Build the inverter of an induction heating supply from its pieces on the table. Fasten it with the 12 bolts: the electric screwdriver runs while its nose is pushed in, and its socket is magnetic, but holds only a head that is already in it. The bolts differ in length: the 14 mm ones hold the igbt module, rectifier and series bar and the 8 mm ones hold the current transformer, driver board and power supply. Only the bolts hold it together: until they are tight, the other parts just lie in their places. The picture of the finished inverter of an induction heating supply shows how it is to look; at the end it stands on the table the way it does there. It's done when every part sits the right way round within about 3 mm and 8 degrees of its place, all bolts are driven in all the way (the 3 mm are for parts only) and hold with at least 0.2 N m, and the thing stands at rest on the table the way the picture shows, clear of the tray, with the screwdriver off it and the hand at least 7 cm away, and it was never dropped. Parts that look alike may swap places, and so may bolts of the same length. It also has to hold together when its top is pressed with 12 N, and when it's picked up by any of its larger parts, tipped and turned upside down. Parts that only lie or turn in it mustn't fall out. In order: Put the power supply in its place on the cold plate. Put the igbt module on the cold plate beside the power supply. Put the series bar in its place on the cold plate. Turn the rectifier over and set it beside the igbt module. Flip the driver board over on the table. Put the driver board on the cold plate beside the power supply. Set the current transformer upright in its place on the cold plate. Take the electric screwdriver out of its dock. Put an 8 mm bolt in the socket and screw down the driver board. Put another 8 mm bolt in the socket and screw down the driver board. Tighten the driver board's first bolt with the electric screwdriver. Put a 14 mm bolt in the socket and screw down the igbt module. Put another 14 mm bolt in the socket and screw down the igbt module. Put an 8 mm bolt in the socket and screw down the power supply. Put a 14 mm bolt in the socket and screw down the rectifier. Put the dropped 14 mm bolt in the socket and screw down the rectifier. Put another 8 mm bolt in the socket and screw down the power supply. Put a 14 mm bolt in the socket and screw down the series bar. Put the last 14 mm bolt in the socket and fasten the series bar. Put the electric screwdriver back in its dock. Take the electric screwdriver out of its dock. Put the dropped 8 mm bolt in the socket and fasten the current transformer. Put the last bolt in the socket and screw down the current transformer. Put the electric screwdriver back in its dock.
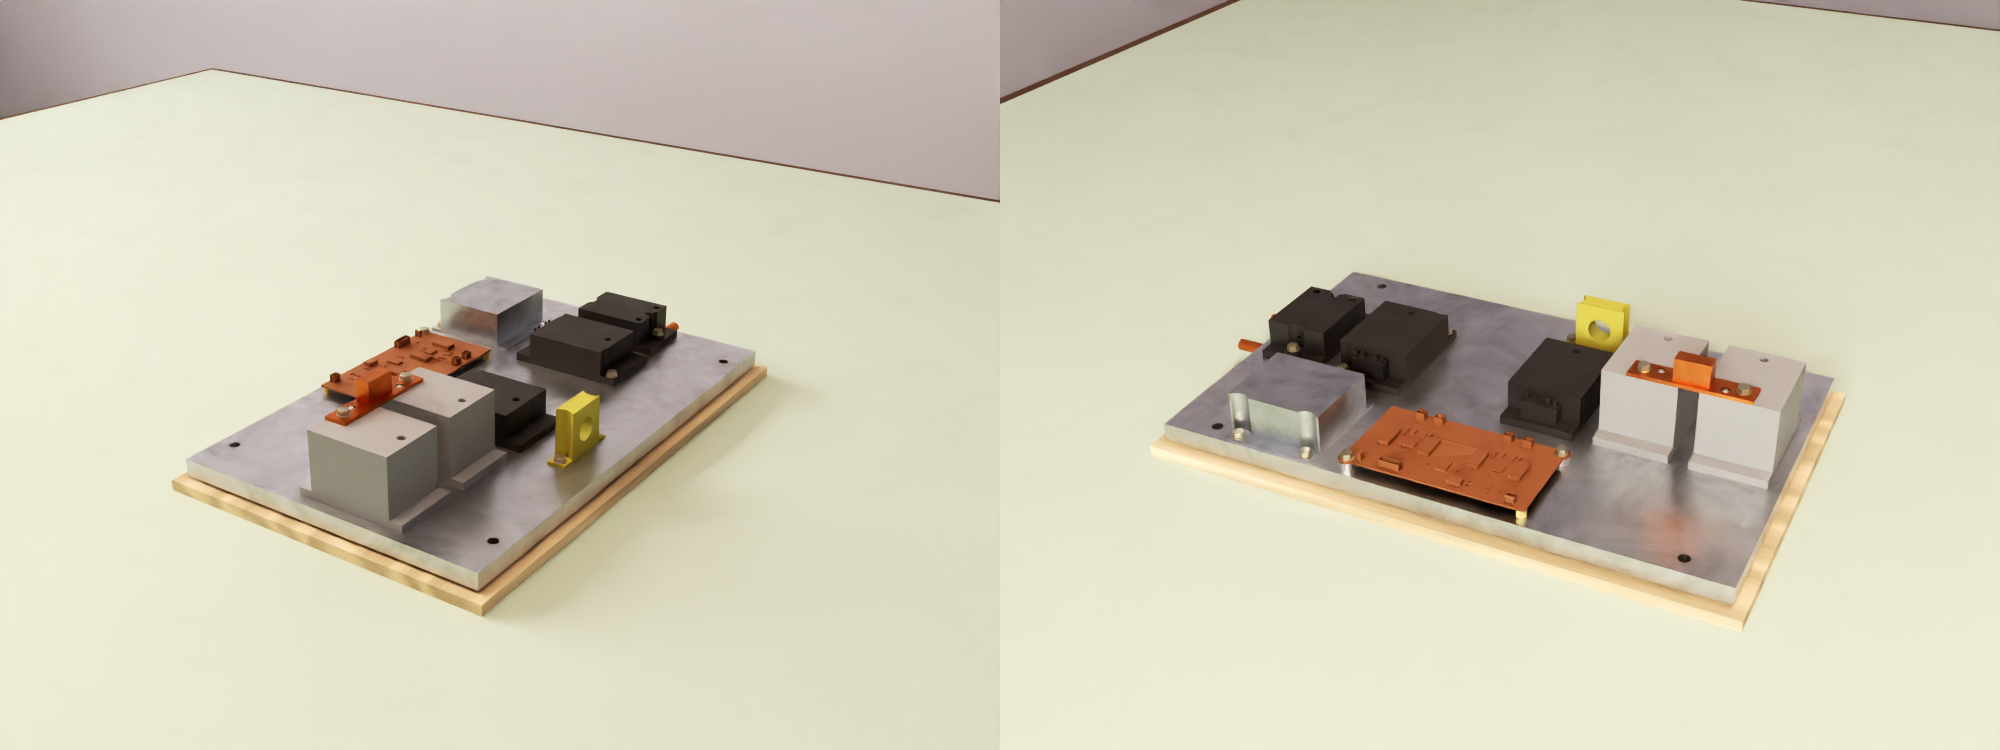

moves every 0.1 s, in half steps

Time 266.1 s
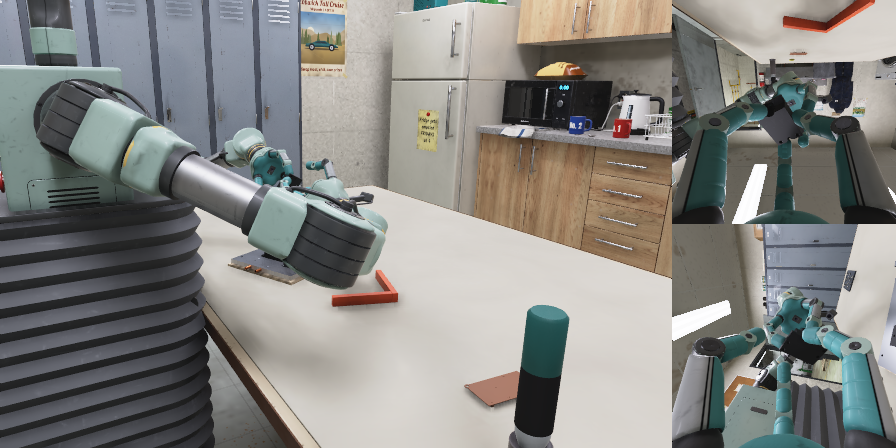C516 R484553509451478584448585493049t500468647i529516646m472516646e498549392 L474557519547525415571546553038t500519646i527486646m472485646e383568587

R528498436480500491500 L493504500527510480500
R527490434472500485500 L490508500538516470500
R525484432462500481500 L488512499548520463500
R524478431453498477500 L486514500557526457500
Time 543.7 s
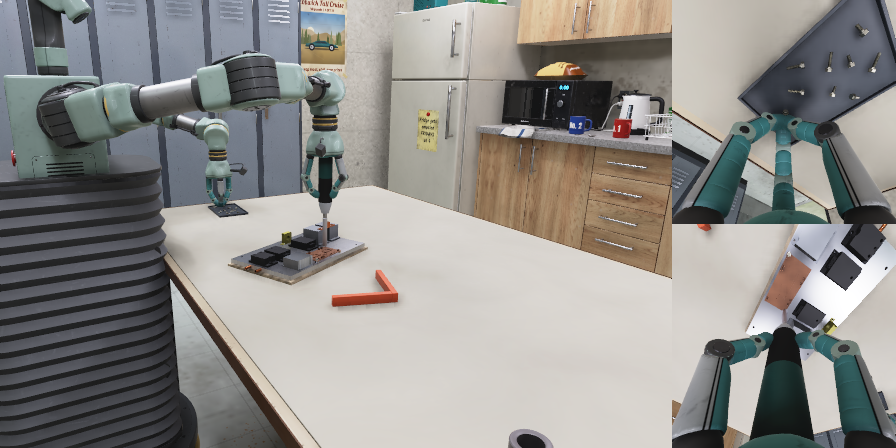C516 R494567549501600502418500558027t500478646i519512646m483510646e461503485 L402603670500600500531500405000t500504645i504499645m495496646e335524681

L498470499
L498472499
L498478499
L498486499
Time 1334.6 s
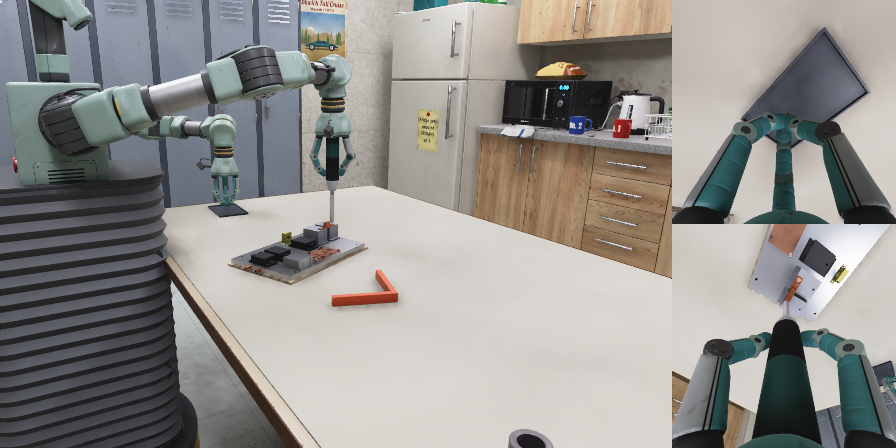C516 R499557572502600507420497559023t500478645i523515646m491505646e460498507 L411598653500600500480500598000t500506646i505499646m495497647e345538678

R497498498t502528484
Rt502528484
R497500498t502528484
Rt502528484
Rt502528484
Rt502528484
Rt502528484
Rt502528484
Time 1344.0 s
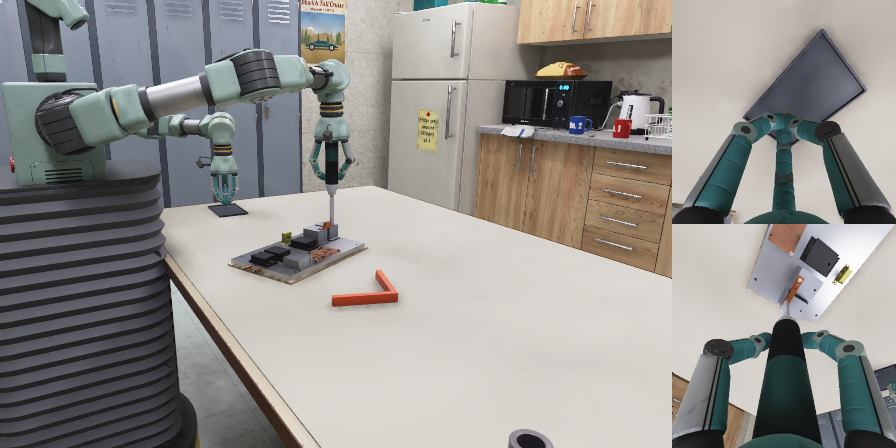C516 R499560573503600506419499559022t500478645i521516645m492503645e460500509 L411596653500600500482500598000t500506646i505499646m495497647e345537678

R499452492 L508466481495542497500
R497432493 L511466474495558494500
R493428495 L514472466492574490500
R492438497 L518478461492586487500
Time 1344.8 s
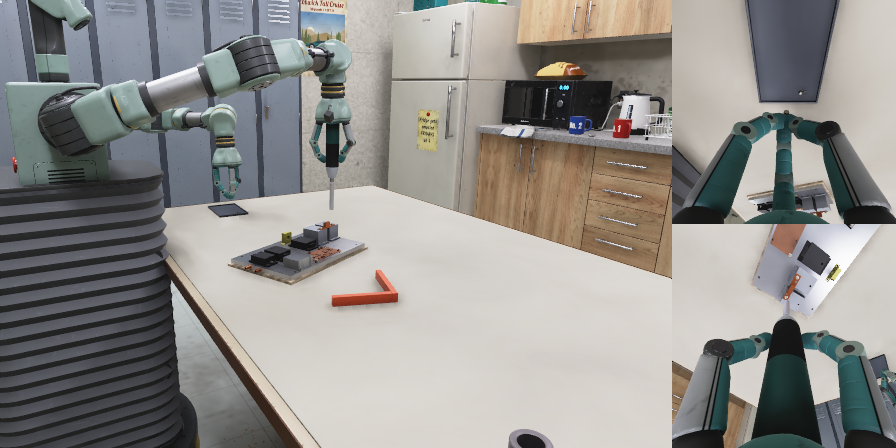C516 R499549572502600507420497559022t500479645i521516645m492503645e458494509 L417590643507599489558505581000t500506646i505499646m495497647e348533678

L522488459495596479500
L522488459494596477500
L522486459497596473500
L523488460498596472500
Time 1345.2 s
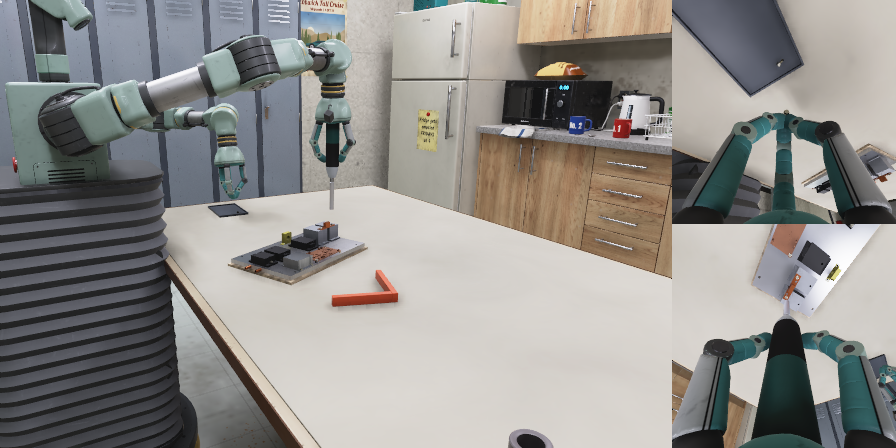C516 R499548572502600507420497559022t500479645i521516645m492503645e458493509 L420588637511598482591498541000t500506646i505499646m495497647e350532677

L522488459499596470500
Ri466475474m533483468 L522488459499596470500
L523488457500594468500
L523488457501594467500
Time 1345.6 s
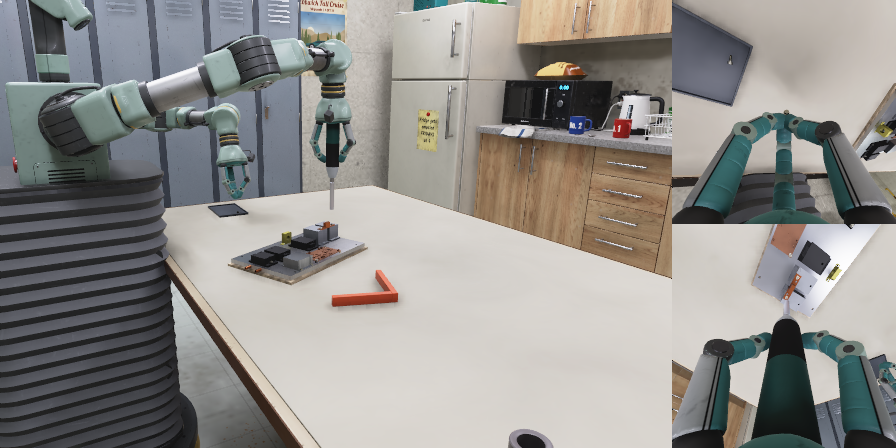C516 R500549572502600507420497559022t500478645i521516645m492503645e458493509 L425586630515595474598482490000t500506646i505499646m495497647e352531676

L523488457504594463500
L522488459505592462500
L522488459506592460500
L522488459504590459500
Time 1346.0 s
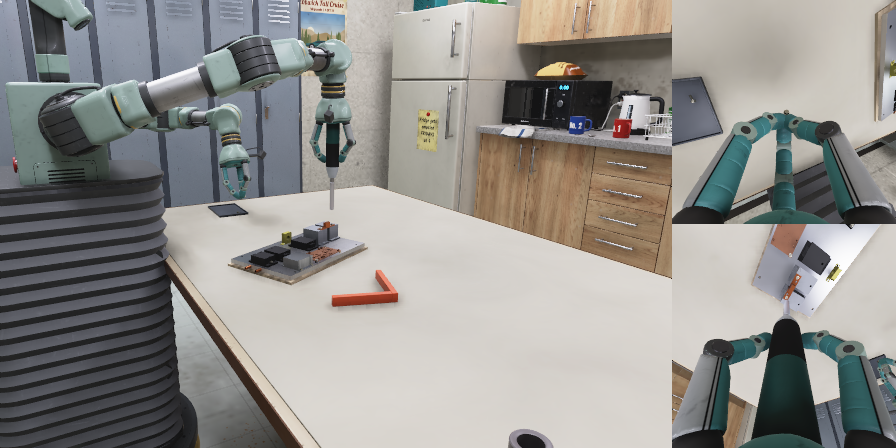C516 R500549572502600507420497559022t500478645i521516645m492503645e458493509 L429585624519593468575465444000t500506646i505499646m495497647e355531675

L522488459505590457500
L522488459507588456500
L522488459508588454500
L522488459509586452500
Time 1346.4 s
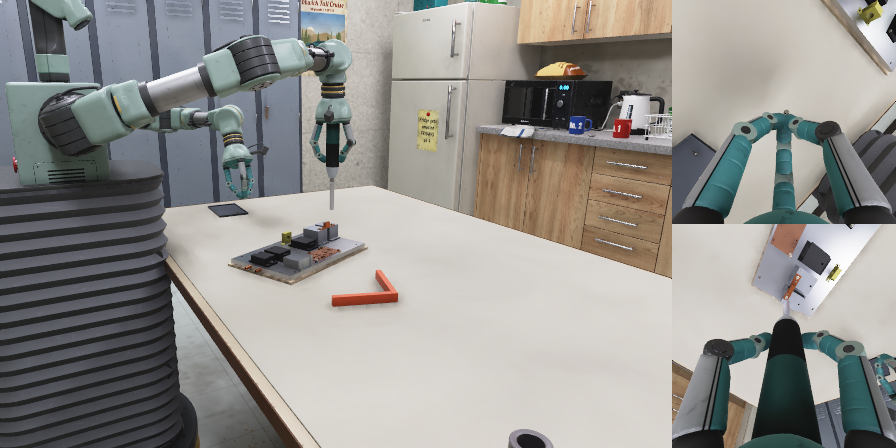C516 R500549572502600507420497559022t500478645i521516645m492503645e458493509 L433583617522589461530455416000t500506646i505499646m495497647e357532674

L522488459512584452500
L519490462511578454500
L519490467510568458500
L514492473507556466500
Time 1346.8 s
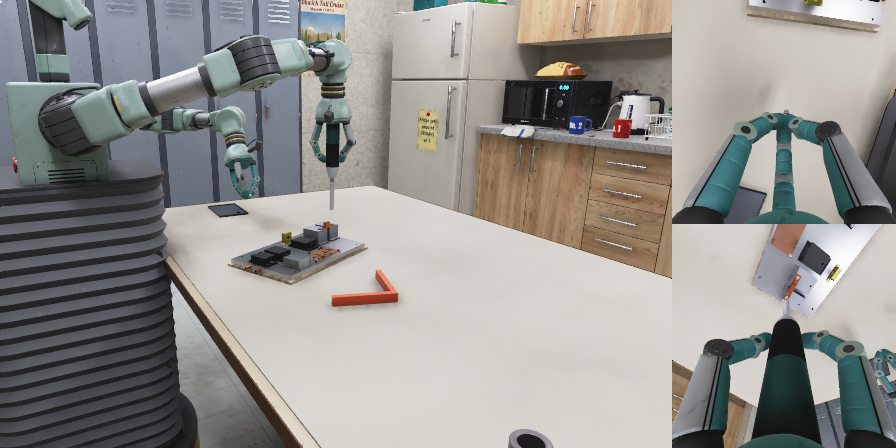C516 R500549572502600507420497559022t500478645i521516645m492503645e458493509 L436582611526585455480459411000t500506646i505499646m495497647e360533673

L509492480506542475500
L506494487505528482500
L503496492502516490500
hold
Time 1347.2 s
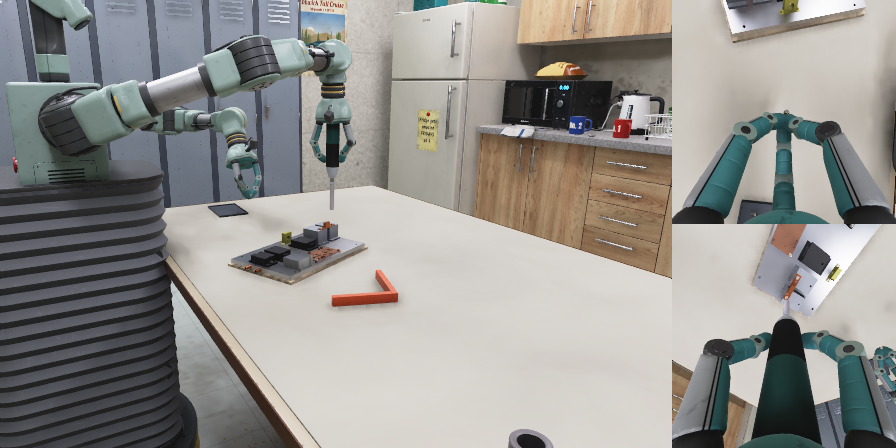C516 R500549572502600507420497559022t500478645i521516645m492503645e458493509 L438581608527584452458465416000t500506646i505499646m495497647e361533672

hold
hold
hold
Ri467475474
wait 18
Rm533484468
hold
hold
hold
hold
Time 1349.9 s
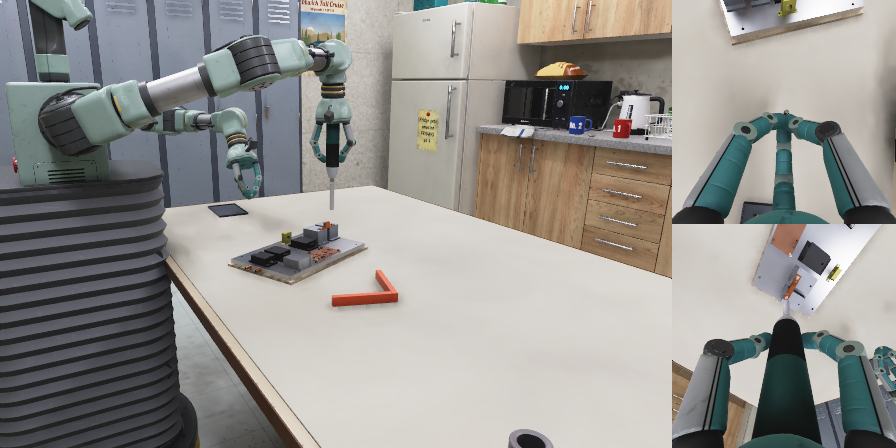C516 R500549572502600507420497559022t500479645i521516645m492503645e458493509 L438581608527583452457465416000t500506646i505499646m495497647e361534672

L495498504504506498500
L490500510510518492500
L483502525519534487500
L475504536529552479500
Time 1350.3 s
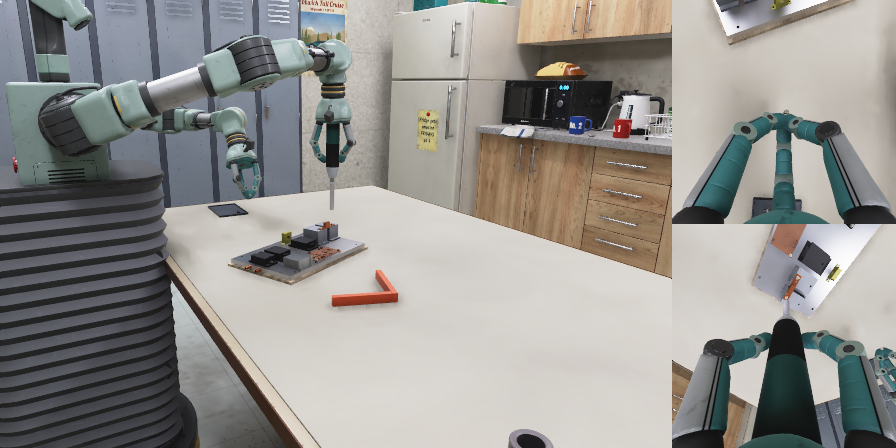C516 R500549572502600507420497559022t500479645i521516645m492503645e458493509 L437582611525585454447473420000t500506646i505499646m495497647e361533672

L469506547534568475500
L467508550538576473500
L465508554537580475500
L465510554537582475500
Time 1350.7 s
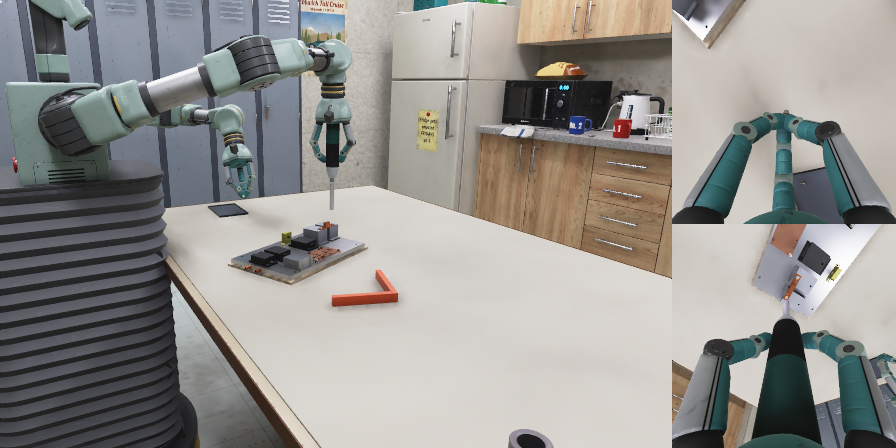C516 R500549572502600507420497559022t500479645i521516645m492503645e458493509 L432583619521590463417497445000t500506646i505499646m495497647e357528674

L465510554535584478500
L463512552535586481500
L467510547531578483500e489468505
L474506533525562488500e498450499
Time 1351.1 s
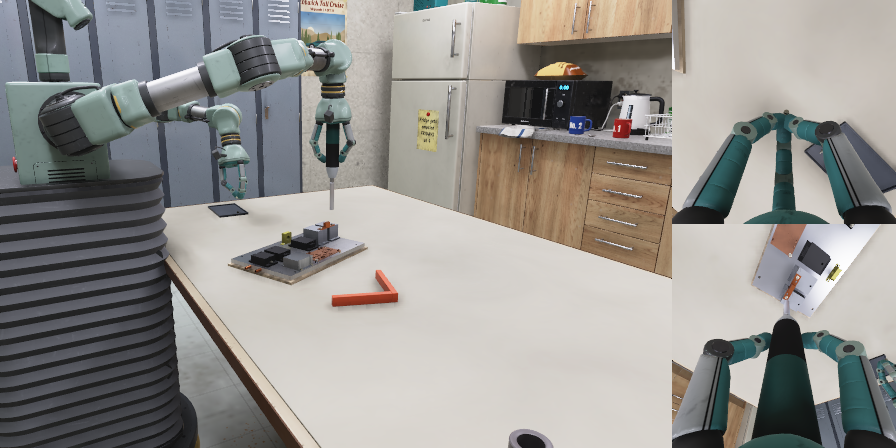C516 R499549572502600507420497559022t500479645i521516645m492503645e458493509 L427586627516594470402512483000t500506646i505499646m495497647e354523676

L484502523515540493500e509418491
L491500513510522497500
Ri467474474 Le510448490
hold
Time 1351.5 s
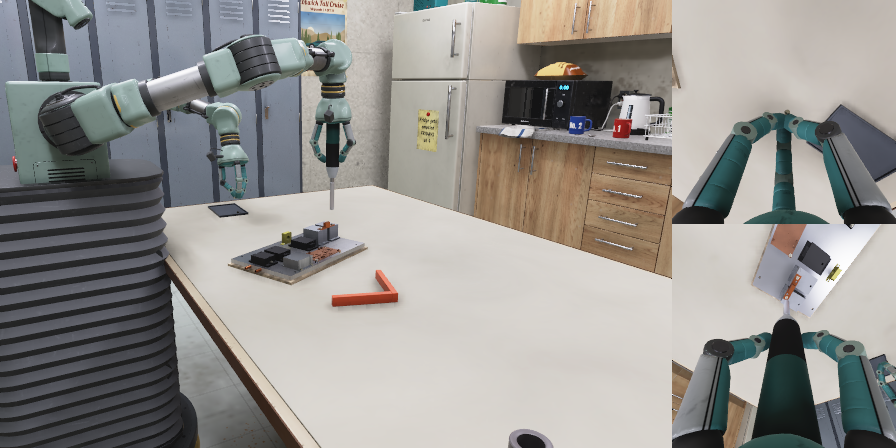C516 R500549572502600507420497559022t500478645i521516646m492503645e458493509 L425586630514596474401515501000t500506646i505499646m495497647e354512675

L496498499500500500500
hold
hold
hold
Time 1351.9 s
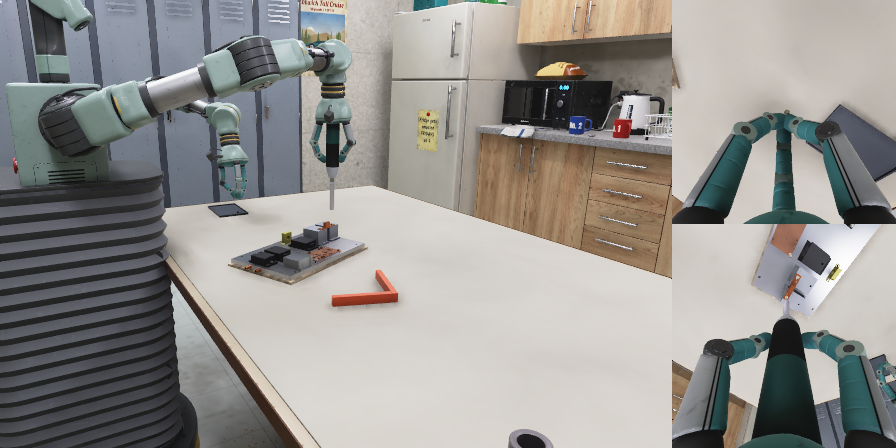C516 R499549572502600507420497559022t500478645i521516646m492503645e458494509 L425586630514596474401515501000t500506646i505499646m495497647e354511675

hold
hold
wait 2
Ri466475474
Le511476491
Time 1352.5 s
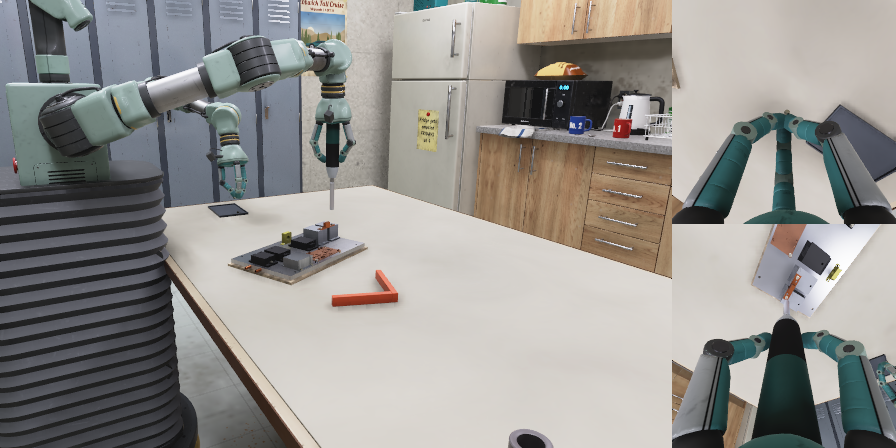C516 R499549572502600507420497559022t500478645i521516646m492503645e458494509 L425586630514596474401515501000t500506646i505499646m495497647e354511675

hold
Le512472489
hold
hold
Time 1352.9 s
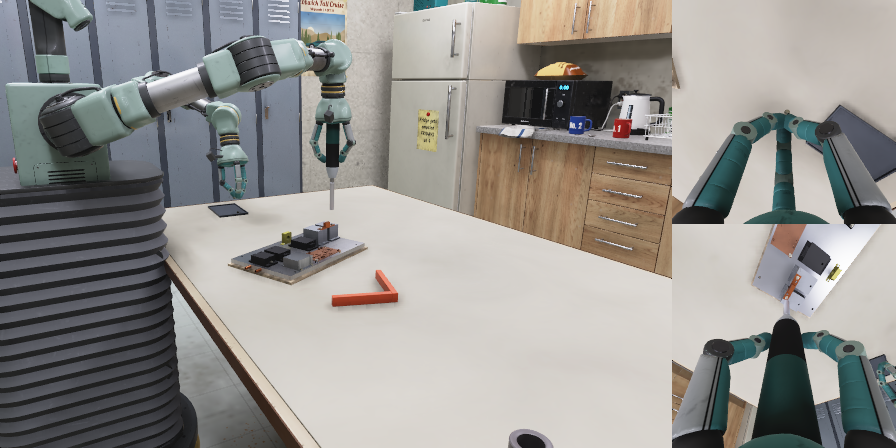C516 R500549572502600507420497559022t500478645i521516646m492503645e458494509 L425586630514596474401515501000t500506646i505499646m495497647e355507674

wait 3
Rm533483468
hold
hold
L498498499501502498500
L497498498504504498500e504510501
hold
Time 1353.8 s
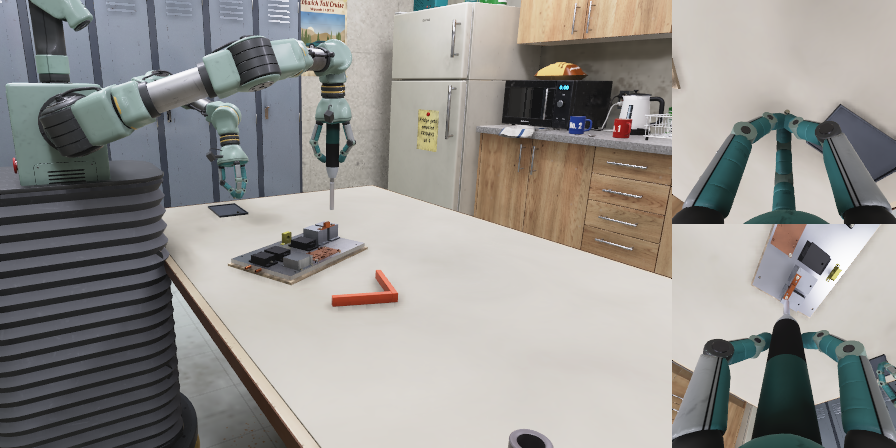C516 R500549572502600507420497559022t500478645i521516646m492503645e458494509 L425586630515596475401516502000t500506646i505499646m495497647e355507673

hold
hold
hold
hold
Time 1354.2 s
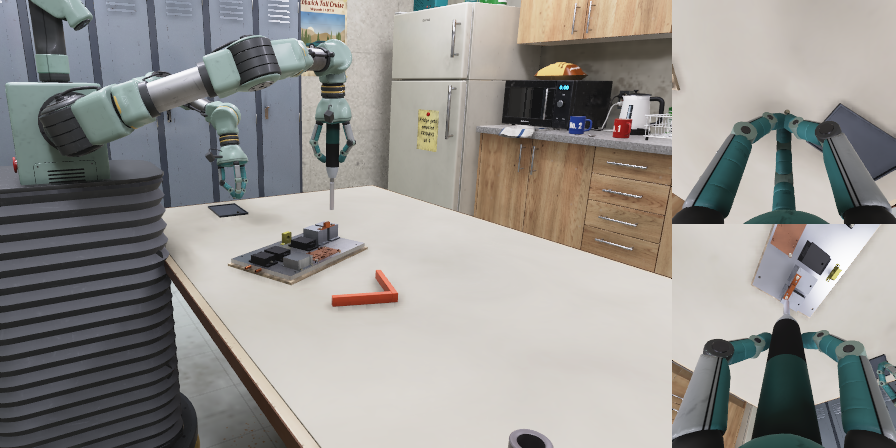C516 R499549572502600507420497559022t500478645i521516646m492503645e458493509 L425586630515596476401516503000t500506646i505499646m495497647e355508674

hold
hold
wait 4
L498496499500502500500e509488494
hold
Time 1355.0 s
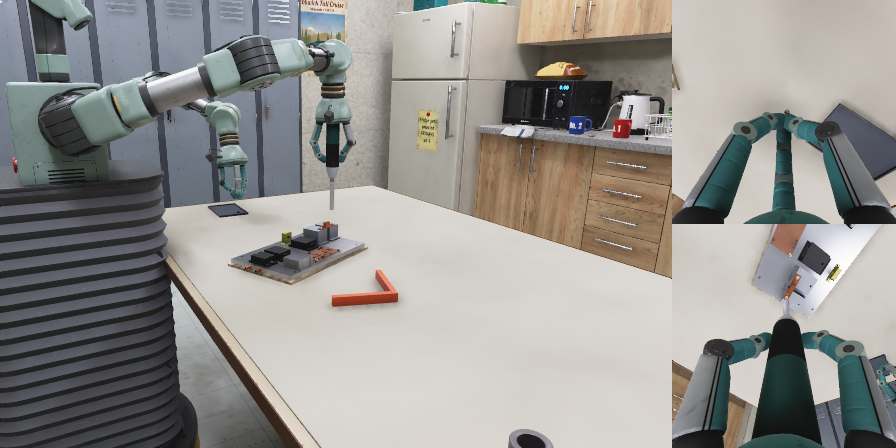C516 R500549572502600507420497559022t500478645i521516646m492503645e458493509 L425586630515596475401516503000t500506646i505499646m495497647e355507674

L498496499
hold
hold
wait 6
L497498498501500498500
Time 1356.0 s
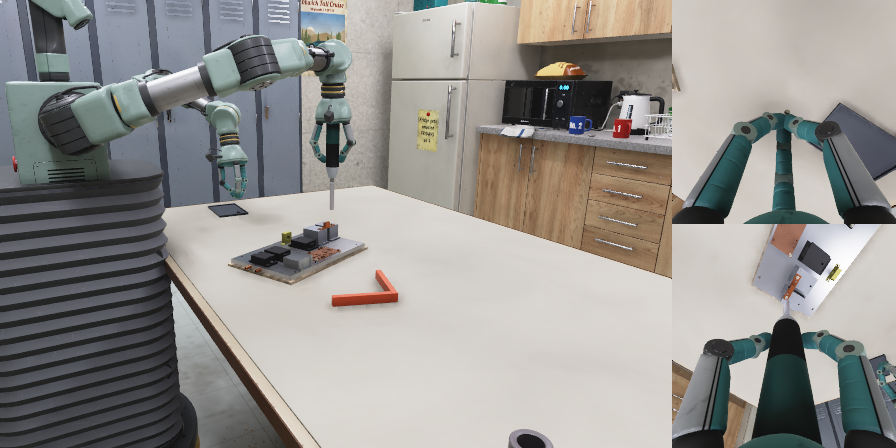C516 R500549572502600507420497559022t500478645i521516646m492503645e458493509 L425586630514596475401516504000t500506646i505499646m495497647e356506673

Le506492495
hold
hold
hold
